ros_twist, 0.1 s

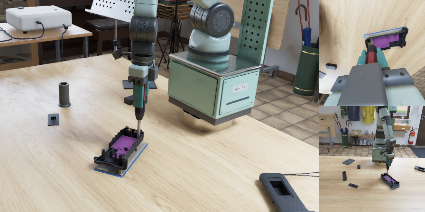R 340 30 925, 0 -1 -100, 85 53 -1, 30. Camera 1019 914 1405, -59 -70 -40, -78 63 6

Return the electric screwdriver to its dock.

twist: {linear: {x: 0.001, y: 0.000, z: 0.024}, angular: {x: 0.00, y: 0.00, z: 0.00}}
gripper: {position: 0.000}
